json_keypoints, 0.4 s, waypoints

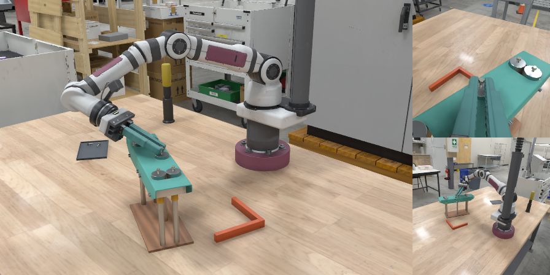R 448 73 195, -35 85 -39, 93 38 -1, 8. Camera 1021 874 600, -62 -69 -36, -74 67 -2
{"arm": {"points": [490.5, -28.7, 242.5, 435.3, 68.0, 195.5, 461.5, 78.7, 195.3]}}

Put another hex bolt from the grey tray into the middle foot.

{"arm": {"points": [490.5, -28.7, 237.9, 439.0, 69.5, 190.9, 457.8, 77.2, 190.7]}}
